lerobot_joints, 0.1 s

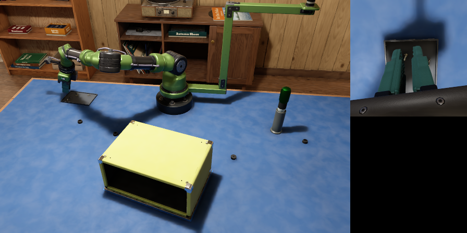R joints 37 69 -79 96 57 68 115, 10 -517 59, -15 -31 -94, -98 -5 17, 15. Camera 1140 166 814, -78 -11 -61, -13 99 -1
{"j1.pos": 37.3, "j2.pos": 69.3, "j3.pos": -79.2, "j4.pos": 96.3, "j5.pos": 57.1, "j6.pos": 68.4, "j7.pos": 115.4, "grip.pos": 16}

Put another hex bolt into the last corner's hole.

{"j1.pos": 37.1, "j2.pos": 72.6, "j3.pos": -82.0, "j4.pos": 96.1, "j5.pos": 59.0, "j6.pos": 72.0, "j7.pos": 134.0, "grip.pos": 16}
